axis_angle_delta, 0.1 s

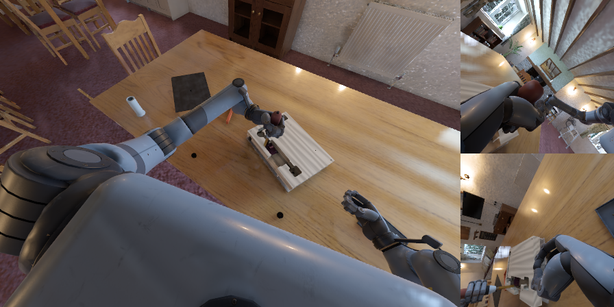R 359 -287 121, 36 93 1, 77 -29 -57, 0, tips 18 39 107, 24 50 109, 6 43 72, -13 41 64. L 433 -19 214, -90 -43 3, -43 90 -2, 0, tips 38 -59 105, 24 -37 71, 6 -35 70, -12 -32 65. Base. Head 21 62. Camera 109 23 648, 44 17 -88, 36 -93 0

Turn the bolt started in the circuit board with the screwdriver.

right position: 0.0 0.0 0.0; thumb: 0.0 0.0 0.0; index: 0.0 0.0 0.0; middle: 0.0 0.0 -0.1; ring: 0.0 0.0 0.0
left position: 0.0 -0.1 -0.3; rotation: -0.61 -0.66 -0.43 0.3; thumb: -0.2 -0.5 -0.3; index: 0.1 -0.7 -1.5; middle: 0.1 -1.0 -1.2; ring: -0.1 -1.1 -1.4
